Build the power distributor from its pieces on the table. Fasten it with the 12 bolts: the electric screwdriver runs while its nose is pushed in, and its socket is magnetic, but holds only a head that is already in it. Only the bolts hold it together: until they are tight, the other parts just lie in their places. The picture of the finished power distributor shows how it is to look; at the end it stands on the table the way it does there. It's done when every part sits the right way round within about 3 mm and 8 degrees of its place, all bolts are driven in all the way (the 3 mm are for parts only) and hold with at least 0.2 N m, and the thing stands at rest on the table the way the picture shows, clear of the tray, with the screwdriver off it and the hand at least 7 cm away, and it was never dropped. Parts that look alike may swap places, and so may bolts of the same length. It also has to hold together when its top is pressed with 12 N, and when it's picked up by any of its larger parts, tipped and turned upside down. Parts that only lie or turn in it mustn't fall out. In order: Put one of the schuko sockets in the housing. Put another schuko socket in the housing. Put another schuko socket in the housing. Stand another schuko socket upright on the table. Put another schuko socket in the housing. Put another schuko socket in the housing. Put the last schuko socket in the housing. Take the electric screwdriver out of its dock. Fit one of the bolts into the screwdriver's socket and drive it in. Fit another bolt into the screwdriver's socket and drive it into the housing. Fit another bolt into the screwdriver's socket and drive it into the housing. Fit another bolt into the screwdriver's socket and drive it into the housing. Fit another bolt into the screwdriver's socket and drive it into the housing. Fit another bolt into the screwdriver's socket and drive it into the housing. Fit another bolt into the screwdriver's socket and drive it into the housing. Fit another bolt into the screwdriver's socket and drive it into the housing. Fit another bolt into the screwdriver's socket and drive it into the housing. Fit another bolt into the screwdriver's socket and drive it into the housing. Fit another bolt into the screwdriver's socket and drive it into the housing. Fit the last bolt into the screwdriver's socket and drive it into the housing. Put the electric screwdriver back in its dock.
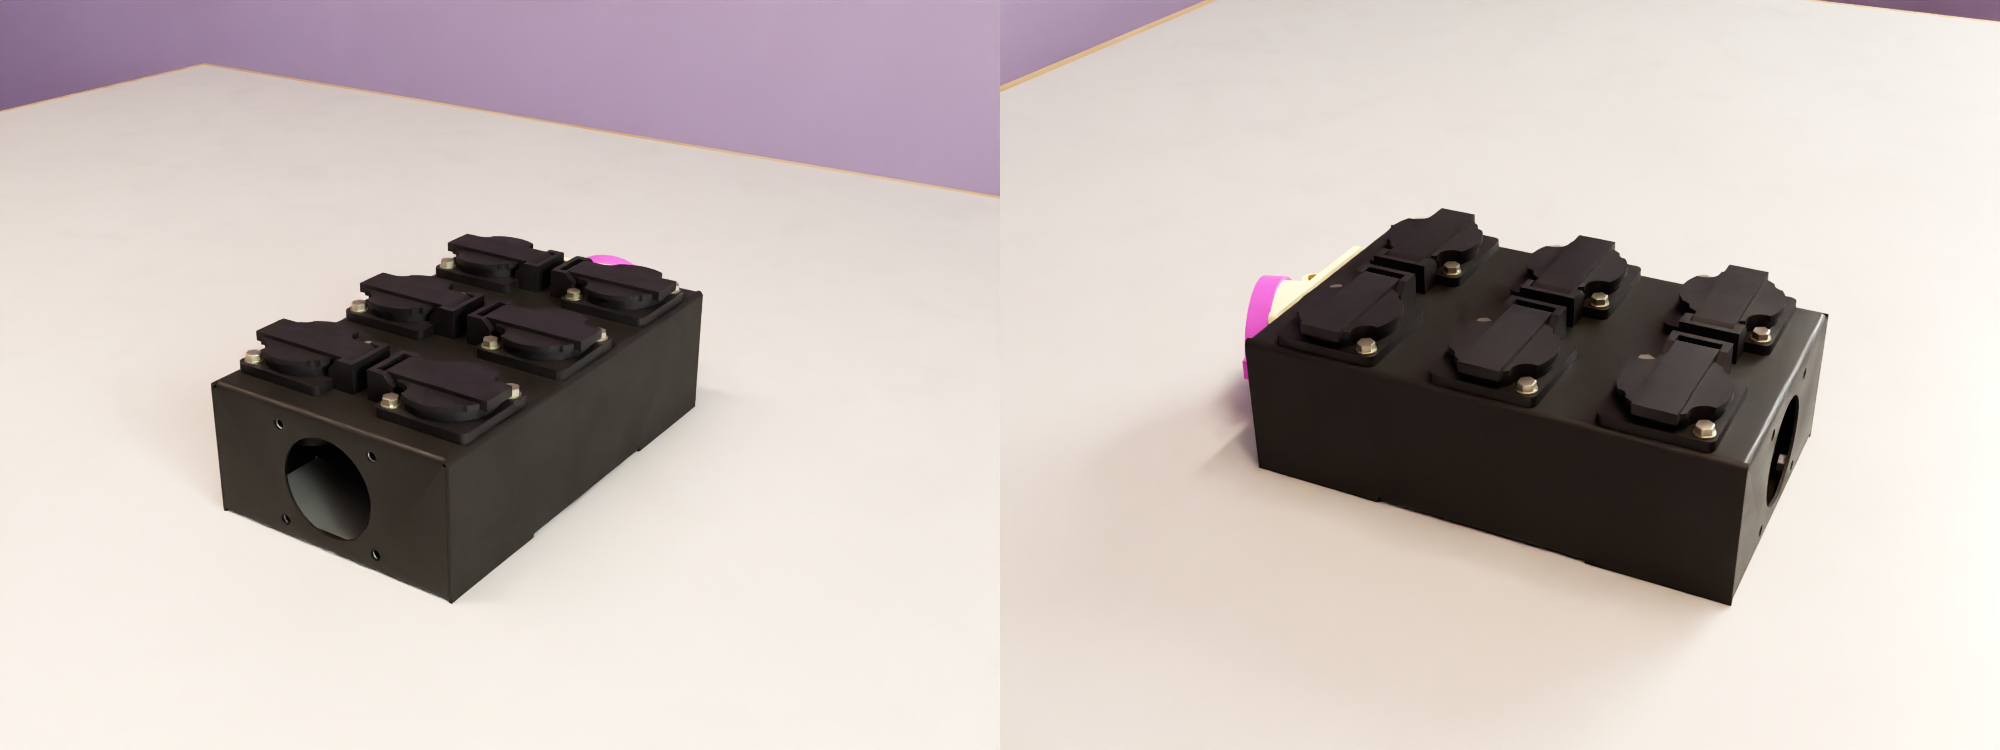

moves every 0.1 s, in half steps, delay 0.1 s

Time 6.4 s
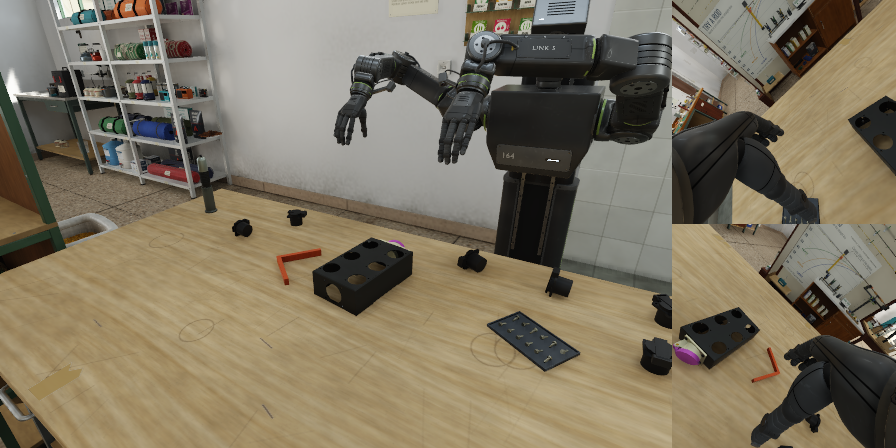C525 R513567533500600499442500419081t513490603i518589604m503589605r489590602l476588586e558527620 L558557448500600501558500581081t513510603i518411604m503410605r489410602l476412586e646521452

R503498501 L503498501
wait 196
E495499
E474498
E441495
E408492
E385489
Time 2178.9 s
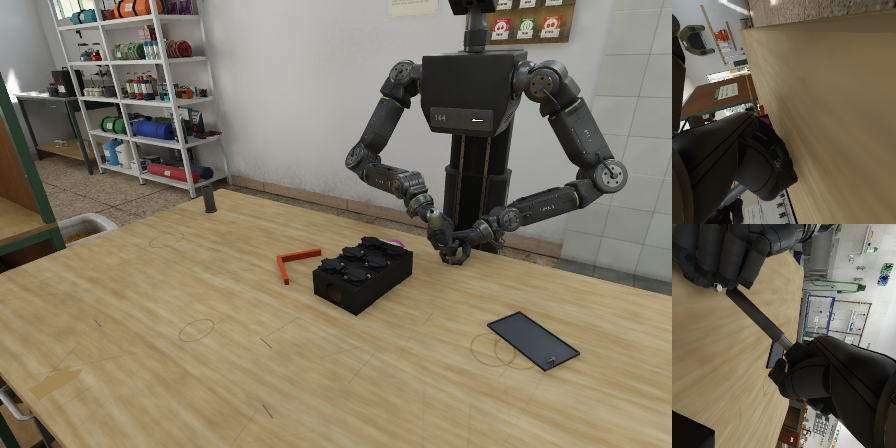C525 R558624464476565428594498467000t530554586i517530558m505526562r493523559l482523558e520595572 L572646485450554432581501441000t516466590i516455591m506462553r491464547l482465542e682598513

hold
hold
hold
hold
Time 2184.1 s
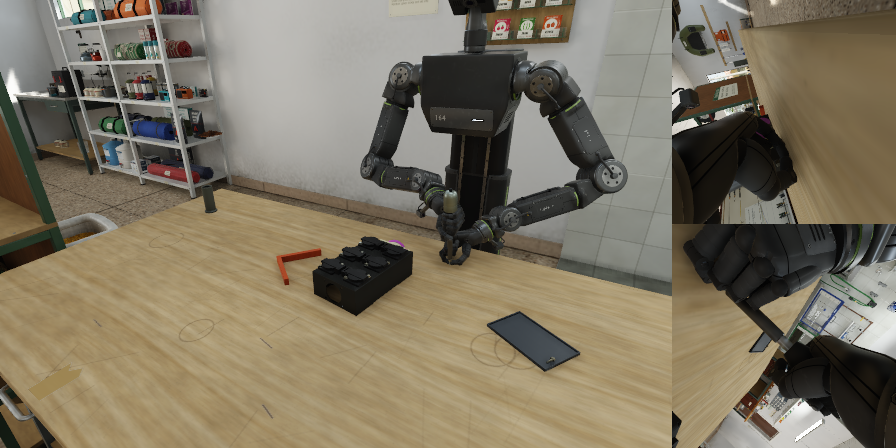C525 R564617472457528414590516460000t530554586i517530558m505526562r493523559l482523558e533606586 L572646485450554432581501441000t515466590i516455591m506462553r491464547l482465542e682598513

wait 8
Rm500513487
Ri500507488
hold
hold
Rl498511479
hold
hold
hold
hold
hold
Rl499512479
hold
hold
hold
hold
hold
Rl499512479
hold
hold
hold
hold
hold
hold
Ri501507489 Lt500494496
hold
hold
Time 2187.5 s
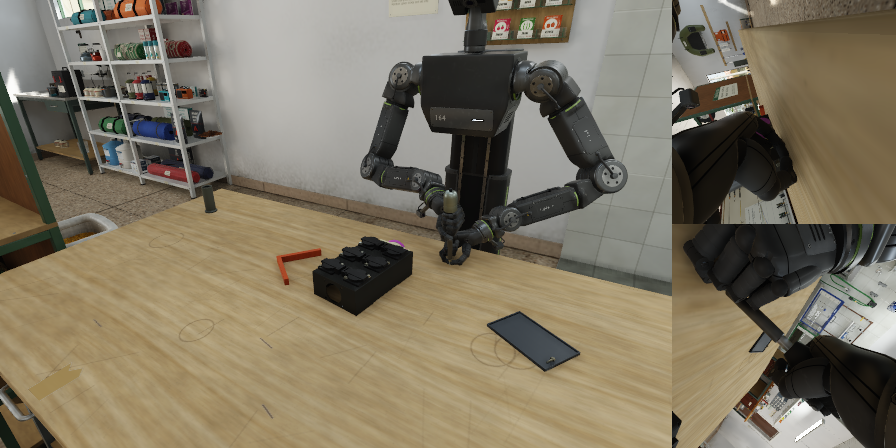C525 R564617472457528414590516460000t530554586i517530558m505526562r493523559l482523558e533606586 L572646485450554432581501441000t515466590i516455591m506462553r491464547l482465542e682598513

hold
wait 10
R500498503
R500500503
R500502503
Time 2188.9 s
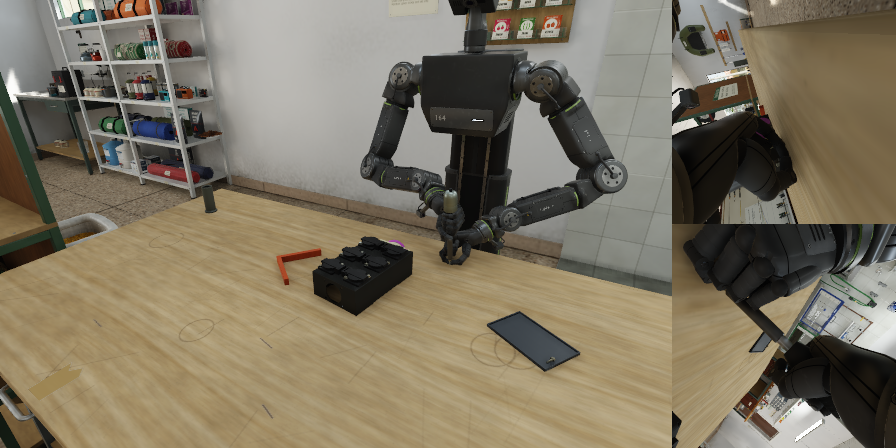C525 R564617472457528414590516460000t530554586i517530558m505526562r493523559l482523558e533606586 L572646485450554432581501441000t515466590i516455591m506462553r491464547l482465542e682598513

hold
Rm499513487
Ri500507488
R502500503
R501500502
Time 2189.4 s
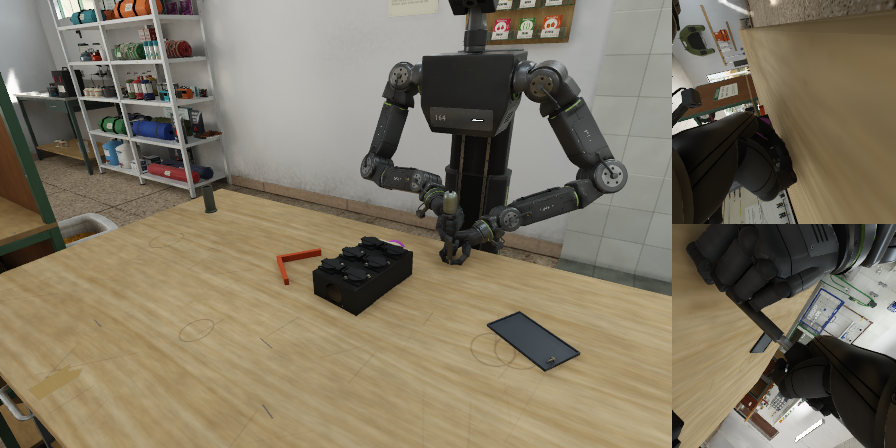C525 R564618472457528414590516460000t530554586i517530558m504526562r493523559l482523558e533606586 L572646485450554432581501441000t515466590i516455591m506462553r491464547l482465542e682598513

R501502502
R498502501
R500502503
R500502503
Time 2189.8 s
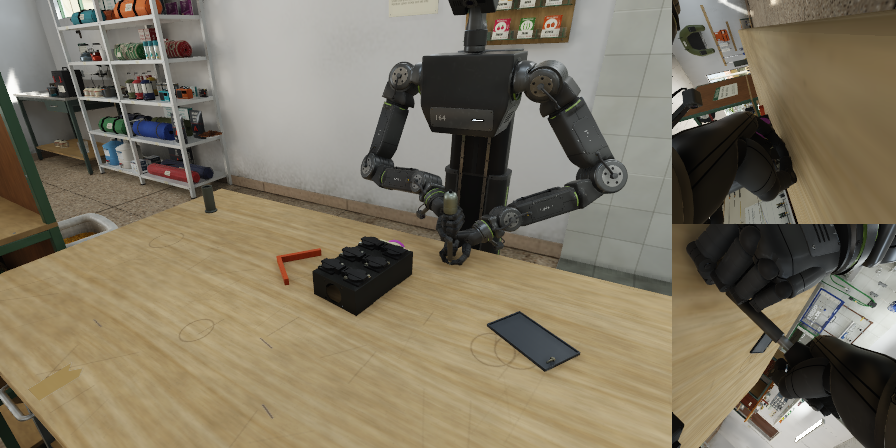C525 R564618472457528414590516460000t530554586i516530558m504526562r493523559l482523558e533606586 L572646485450554432581501441000t515466590i516455591m506462553r491464547l482465542e682598513

R500504503
hold
R500504503
hold
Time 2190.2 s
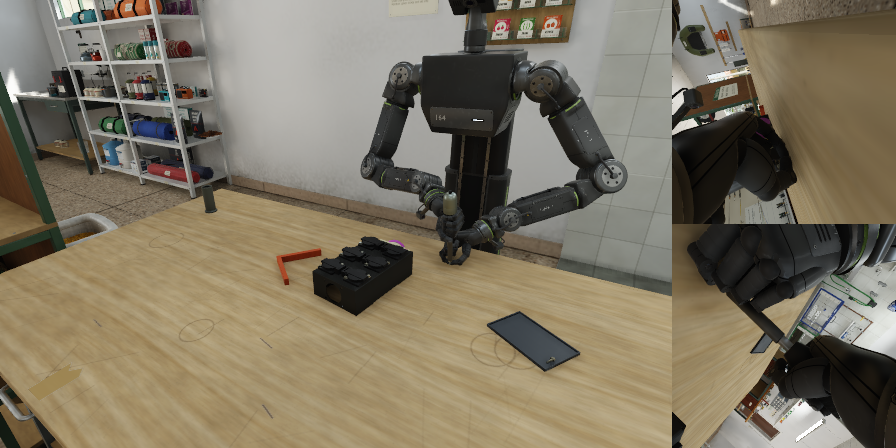C525 R564618472457529414590516460000t529554586i516530558m504526562r493523559l482523558e533606586 L572646485450553432581501441000t515466590i516455591m506462553r491464547l482465542e682598513

R501504502
Rm500513487
R504502502
R504502505
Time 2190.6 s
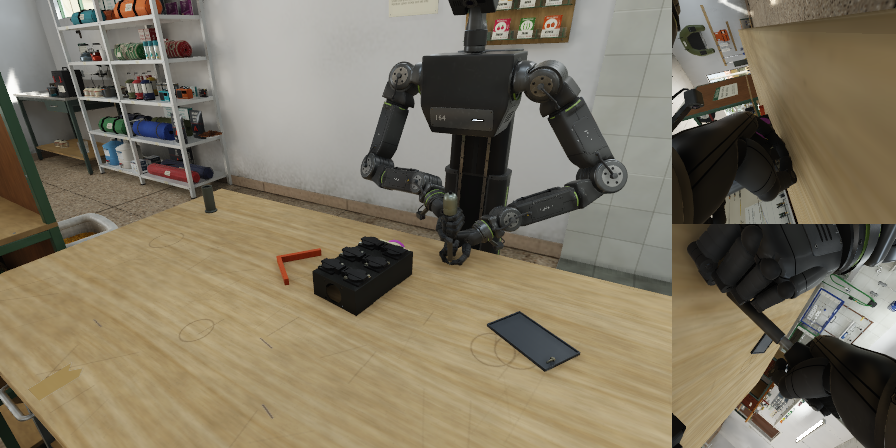C525 R564619471457529414590516460000t529554586i516530558m505526562r493523559l482523558e534606586 L572646485450554432581501441000t515466590i516455591m506462553r491464547l482465542e682598513

R502502506
R499502506
R496502505
hold
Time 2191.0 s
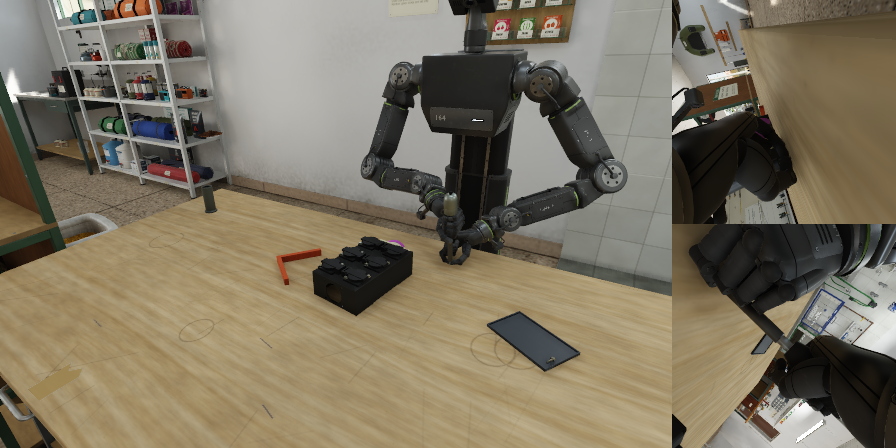C525 R564619472457529414590516460000t529554586i516530558m505526562r493523559l482523558e534606586 L572646485450553432581501441000t515466590i517455591m506462553r491464547l482465542e682598513

hold
R498500501
R500500500
hold
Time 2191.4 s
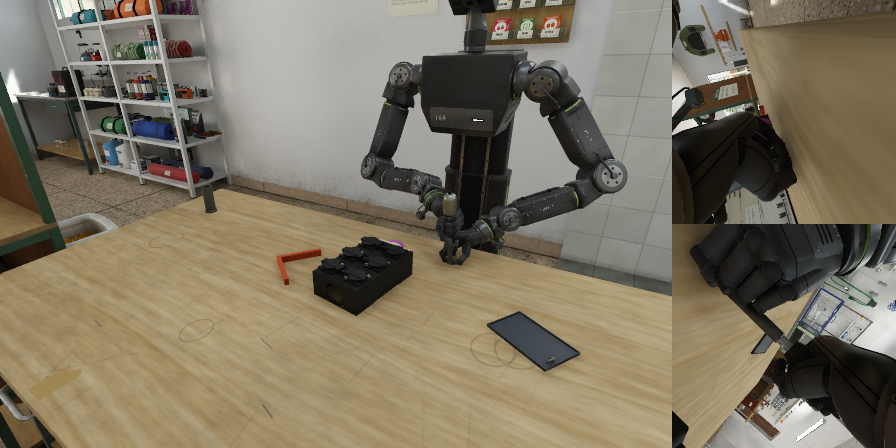C525 R564619472457529414590515460000t529554586i516530558m505526562r493523559l482523558e534606586 L572646485450553432581501441000t515466590i517455591m506462553r491464547l482465542e682598513

R503500500
R503500500498500501500
hold
R500502503
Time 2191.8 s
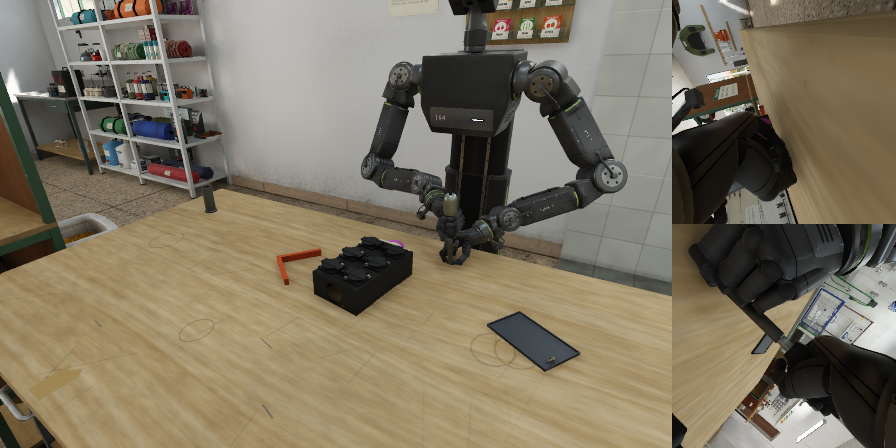C525 R564619472457529414590516460000t529554586i516530558m505526562r493523559l482523558e534606586 L572646485450553432581501441000t515466590i517455591m506462553r491464547l482465542e682598513

Ri501507489
hold
R500502503
hold
R500500503
R500498503m500514488
R500496503l499511479
Li500505498
hold
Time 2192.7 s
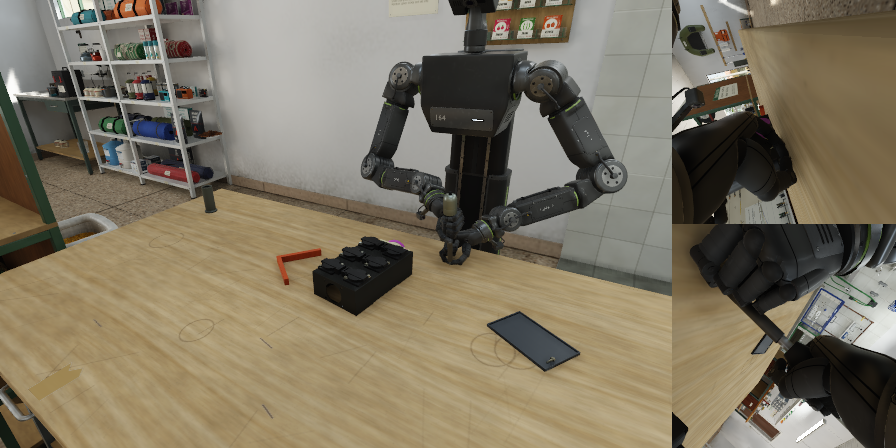C525 R564619472457529414590516460000t530554586i517530558m505526562r493523559l482523558e534606586 L572646485450553432581501441000t515466590i516455591m506462553r491464547l482465542e682598513

hold
hold
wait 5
Rm499513487
Lt501493496
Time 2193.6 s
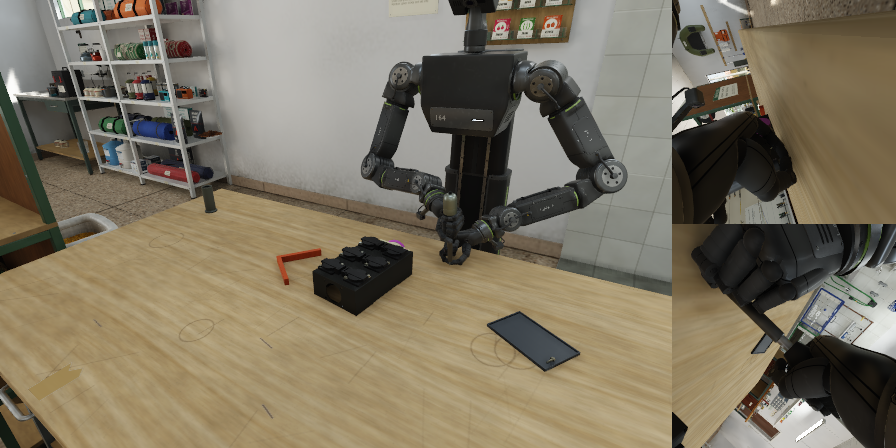C525 R564619472457528414590516460000t529554586i516530558m505526562r493523559l482523558e534606586 L572646485450553432581501441000t515466590i516455591m506462553r491464547l482465542e682598513

hold
hold
Ri500507488m500513487
hold
hold
hold
hold
hold
hold
Ri501507488
hold
hold
hold
hold
hold
hold
hold
hold
hold
hold
hold
hold
Ri500507488
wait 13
Rm499513487r499514486
hold
hold
Ri501507488
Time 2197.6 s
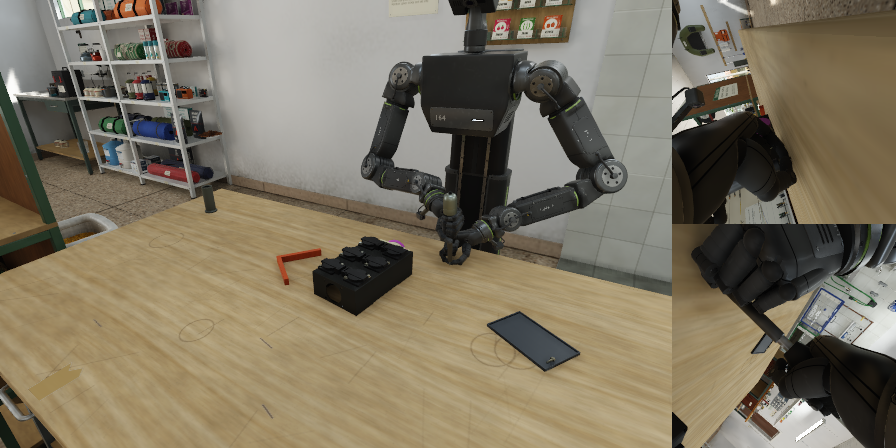C525 R564619472457528414590516460000t529554586i517530558m505526562r493523559l482523558e534607586 L572646485450553432581501441000t514466590i516455591m506462553r491464547l482465542e682598513

hold
hold
hold
Rm500513487
hold
Rr498514486
hold
Lt500493495
hold
hold
hold
Ri500507488
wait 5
Rr498514486
hold
Rl498511479
hold
Lt501495497i501503498
R501498504 Lt500499499i500501499
L500500503t500501500i500499500
Rl499511479 Lt500502500i500498500
Lt500503500
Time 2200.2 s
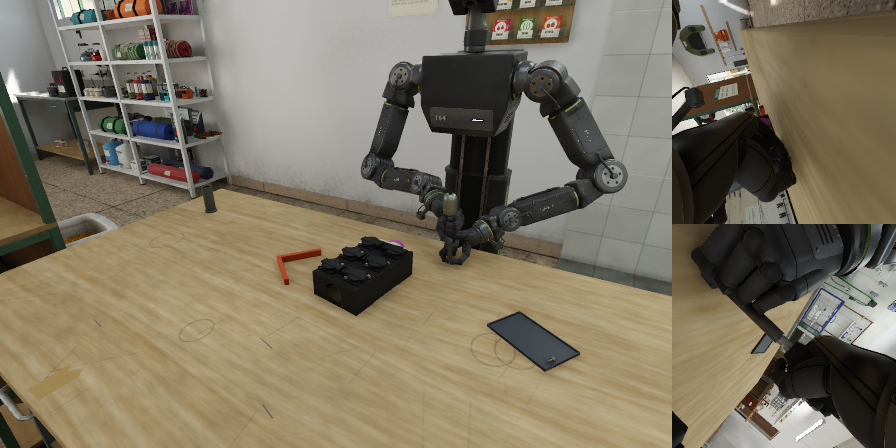C525 R564619472457528414590516460000t529554586i516530558m505526562r493523559l482523558e534607586 L572646485450553432581501441000t514468590i516454591m506462553r491464547l482465542e682598513

Lt500502500i500498500
Lt500503500i499496500m500501503r500502502l500501503
R501496504 Lt500503500i499496500m500502506r500501503
R501494504l500512478 Lm500502506r500502506l501502505
R502490503 L501498502m500500506r500500504l500501502
